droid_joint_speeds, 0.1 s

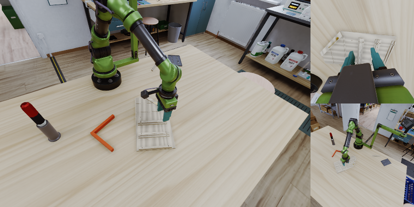R joints 1 31 16 98 -27 62 -73, 434 87 86, 1 0 -100, 97 -24 1, 50. Camera 703 -203 584, -50 44 -74, 59 80 8

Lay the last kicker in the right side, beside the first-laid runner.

[-0.21, -0.28, 0.25, 0.43, 0.08, -0.12, 0.05, 0.46]
